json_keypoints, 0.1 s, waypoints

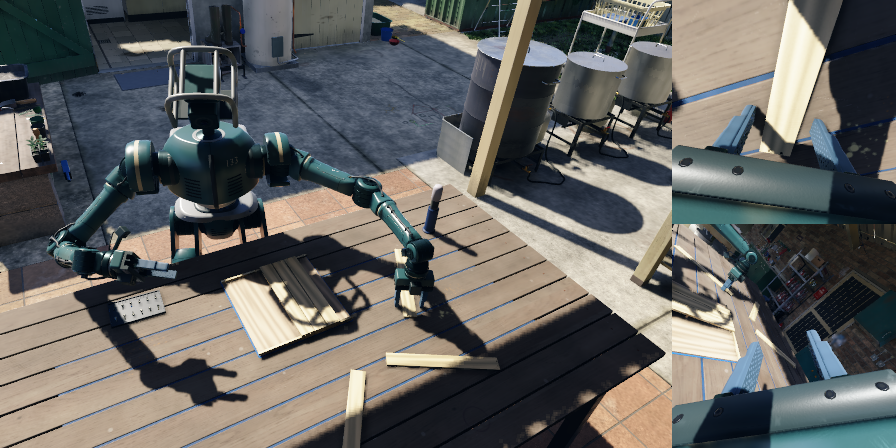R 515 -131 245, 34 94 0, 47 -17 87, 54. L 531 543 14, 1 0 -100, 25 97 0, 66. Base. Camera 1466 13 1104, -76 23 -61, 24 97 6
{"right": {"points": [473.7, -243.4, 245.1, 497.7, -124.4, 213.0, 532.1, -136.9, 276.9]}, "left": {"points": [530.1, 542.9, 133.9, 541.5, 584.8, 14.0, 520.5, 501.6, 13.7]}, "base": [0.0, 0.0, 0.000]}

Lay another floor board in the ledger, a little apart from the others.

{"right": {"points": [472.7, -243.6, 245.0, 496.7, -124.7, 212.8, 531.5, -137.3, 276.4]}, "left": {"points": [531.0, 543.3, 129.9, 542.0, 584.7, 9.8, 520.0, 501.8, 9.9]}, "base": [0.0, 0.1, 0.000]}
